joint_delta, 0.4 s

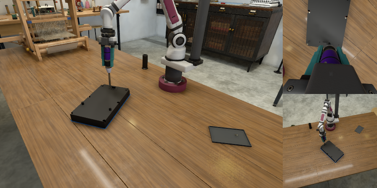R joints 32 18 109 -2 57 -89, 347 -166 184, 16 10 -98, 55 -83 0, 35. Camera 803 615 538, -57 -64 -52, -75 66 1

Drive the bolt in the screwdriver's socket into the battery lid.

R499504502501495502465
